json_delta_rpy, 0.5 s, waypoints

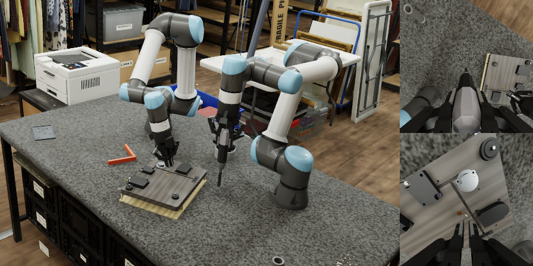R 390 13 118, -14 24 -96, -98 11 17, 8. L 404 296 344, 1 0 -100, 49 -87 0, 32. Camera 1482 1122 1032, -67 -59 -44, -69 72 9

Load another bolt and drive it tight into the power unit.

{"right": {"position": {"x": -9.7, "y": 16.4, "z": -1.4}, "rotation": {"roll": -11.3, "pitch": -8.9, "yaw": 31.8}, "grip": 0.11}, "left": {"position": {"x": 0.6, "y": 2.8, "z": 1.7}, "rotation": {"roll": -0.1, "pitch": 0.2, "yaw": 0.6}, "grip": 0.26}}
